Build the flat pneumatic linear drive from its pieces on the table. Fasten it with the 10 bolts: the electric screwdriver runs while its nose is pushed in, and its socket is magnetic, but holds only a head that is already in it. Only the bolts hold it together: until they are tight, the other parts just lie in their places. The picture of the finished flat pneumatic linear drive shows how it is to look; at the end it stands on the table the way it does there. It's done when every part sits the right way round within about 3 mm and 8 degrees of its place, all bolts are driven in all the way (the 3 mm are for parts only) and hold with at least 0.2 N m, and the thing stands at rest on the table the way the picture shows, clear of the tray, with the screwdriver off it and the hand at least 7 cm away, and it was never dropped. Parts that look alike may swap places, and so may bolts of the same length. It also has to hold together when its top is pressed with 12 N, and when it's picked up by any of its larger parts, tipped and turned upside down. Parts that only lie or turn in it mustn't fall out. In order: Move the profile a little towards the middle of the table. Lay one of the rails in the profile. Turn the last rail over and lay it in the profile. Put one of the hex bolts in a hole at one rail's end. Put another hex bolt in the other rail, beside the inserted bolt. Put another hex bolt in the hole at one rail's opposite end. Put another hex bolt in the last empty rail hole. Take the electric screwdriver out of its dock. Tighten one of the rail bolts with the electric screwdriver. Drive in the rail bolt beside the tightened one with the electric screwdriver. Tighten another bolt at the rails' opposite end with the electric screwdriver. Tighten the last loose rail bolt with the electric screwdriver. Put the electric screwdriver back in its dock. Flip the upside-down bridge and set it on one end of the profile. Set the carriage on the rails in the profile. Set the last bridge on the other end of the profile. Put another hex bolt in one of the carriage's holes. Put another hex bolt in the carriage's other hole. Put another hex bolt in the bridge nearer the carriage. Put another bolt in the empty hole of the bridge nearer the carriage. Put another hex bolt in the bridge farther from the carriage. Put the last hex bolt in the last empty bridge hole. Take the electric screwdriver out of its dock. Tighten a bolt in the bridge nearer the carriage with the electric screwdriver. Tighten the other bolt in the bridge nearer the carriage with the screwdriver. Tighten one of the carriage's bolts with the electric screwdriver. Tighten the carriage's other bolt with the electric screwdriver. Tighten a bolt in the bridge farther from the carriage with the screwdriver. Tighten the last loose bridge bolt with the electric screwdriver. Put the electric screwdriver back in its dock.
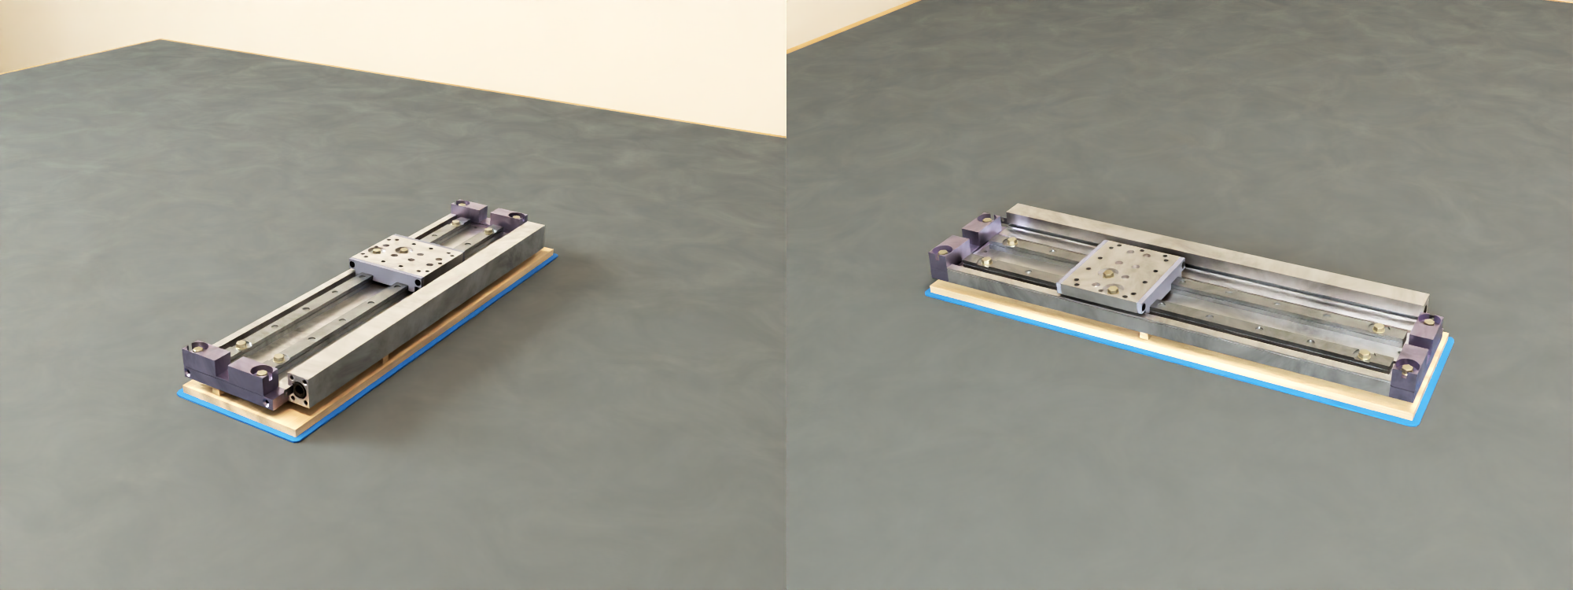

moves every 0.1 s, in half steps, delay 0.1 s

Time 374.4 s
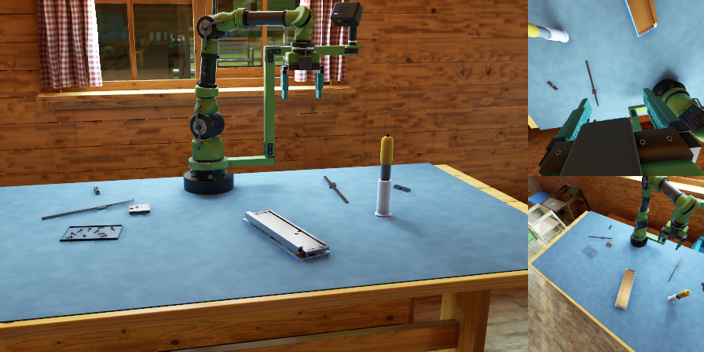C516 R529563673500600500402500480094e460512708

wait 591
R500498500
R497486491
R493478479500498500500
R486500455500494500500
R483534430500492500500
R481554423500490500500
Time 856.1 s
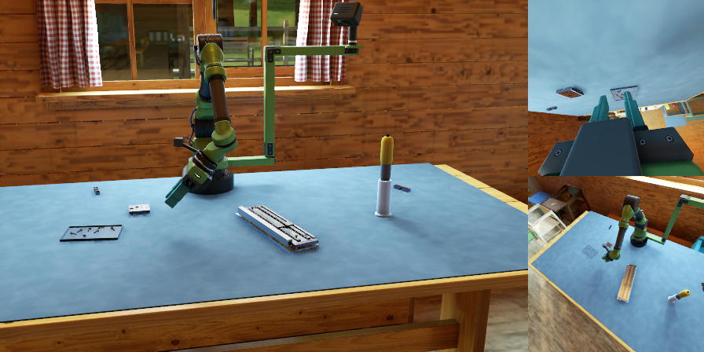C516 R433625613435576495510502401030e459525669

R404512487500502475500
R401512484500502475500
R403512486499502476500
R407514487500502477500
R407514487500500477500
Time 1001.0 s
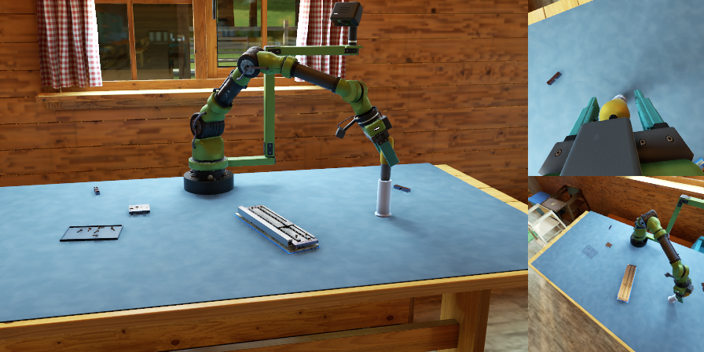C516 R591603642550586502505499400065e492536670

R501500501500500500460
hold
R500500500500500500460
R499500499500500500460
hold
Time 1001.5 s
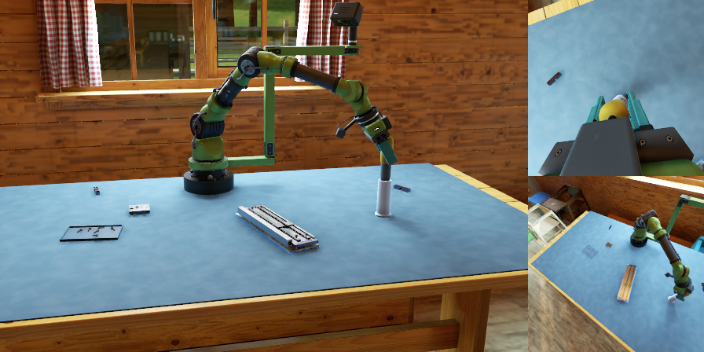C516 R591603642550586502505499400039e492536670

hold
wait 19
R500488500
R500466500
R500444500
R500436500
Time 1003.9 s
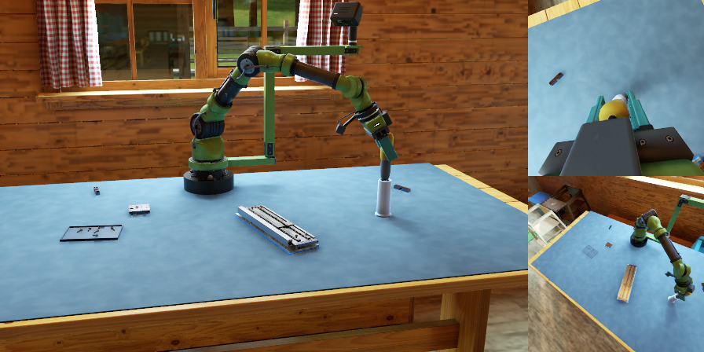C516 R591599642550587502505499400039e492535671

R501434499
R501434499
R501436499
R501436499
R490438493
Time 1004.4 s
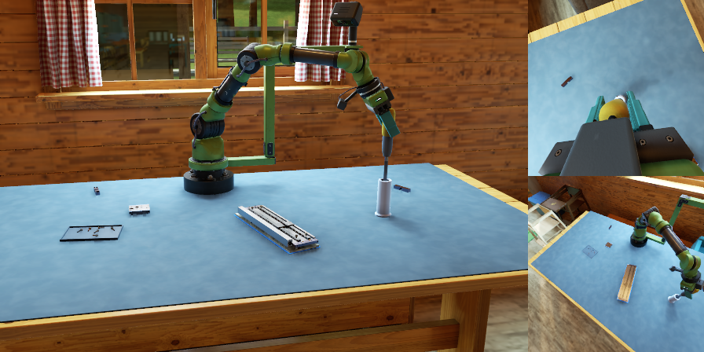C516 R591581641550587502505499400039e492533673

R471444481
R448462467500502500500
R430486454
R417502444500502500500
R416506442
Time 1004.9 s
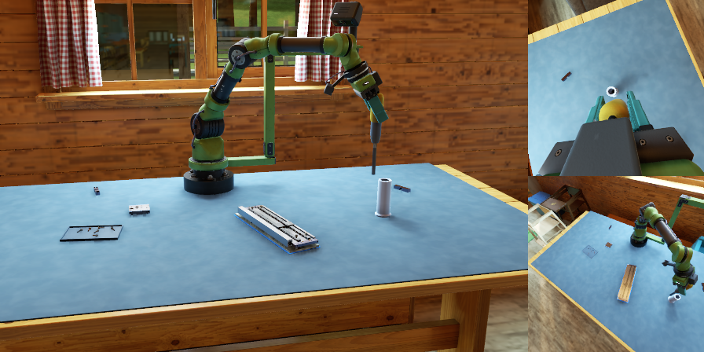C516 R579572632550587501504499400039e486530673

R419506442500502500500
R419508439
R420514438500502500500
R422522437
R426526435500502500500
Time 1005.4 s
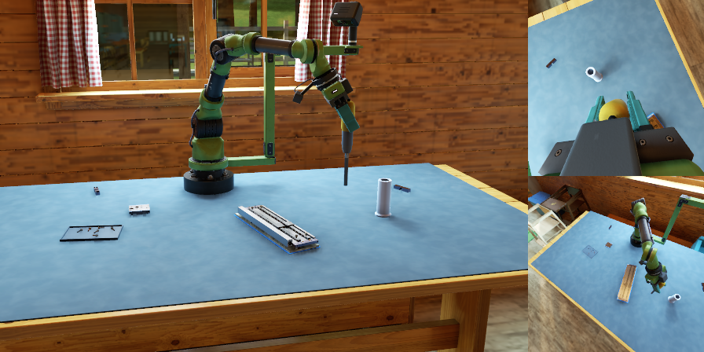C516 R557575615551586500502499400039e473527670

R432530433
R434532433501502501500
R432534433500504500500
R437536435
R444536440500502500500
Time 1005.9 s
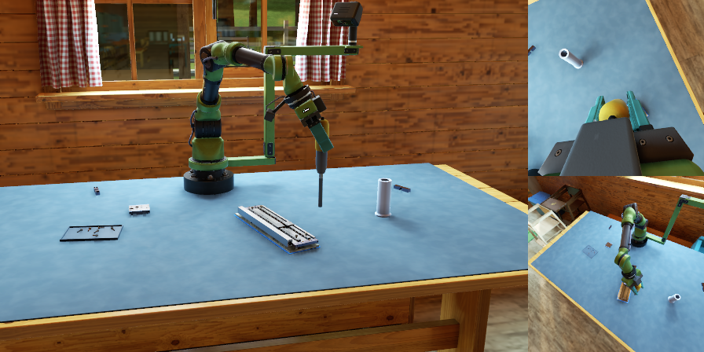C516 R538584596551586500500500400039e466531662

R458536454
R474534473
R489524489
R496510496
hold
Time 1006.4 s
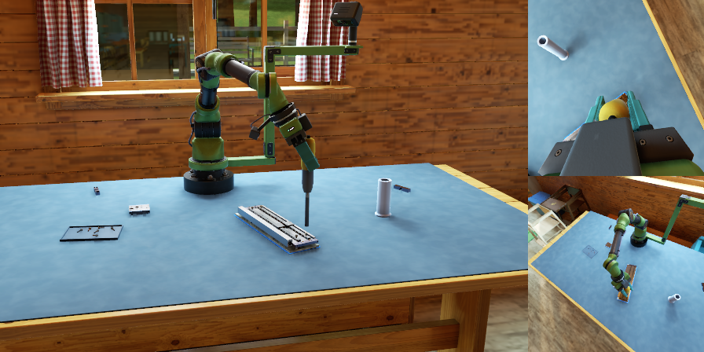C516 R530593587550586499499500400039e463536655

hold
hold
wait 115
R499502501
R500506503
R500508503
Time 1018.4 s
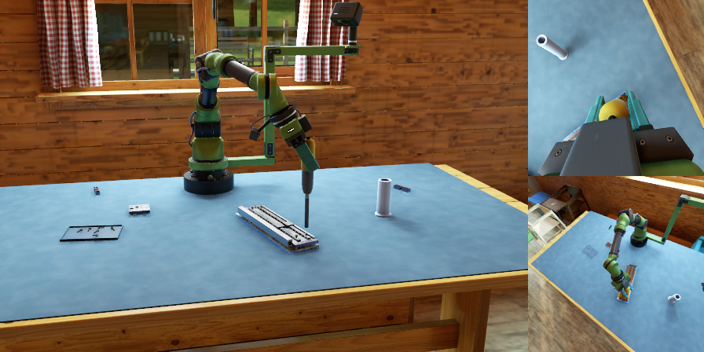C516 R530593588550586499499500400039e463536655

R499510501
R497510500
R499510501
R499508501
R499508501
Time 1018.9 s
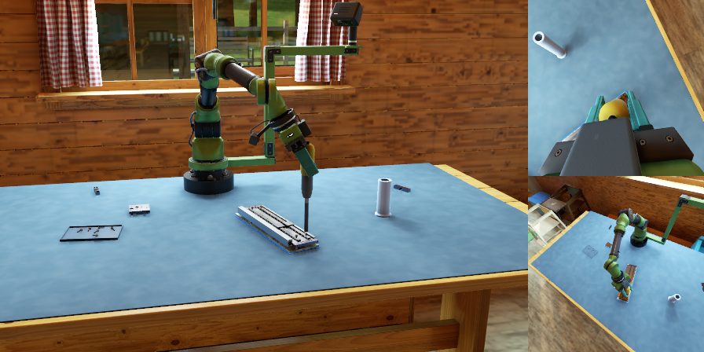C516 R530596588550586499499500400039e463537655

R500506500
R500506500
R500508500
R500508500
R501510499
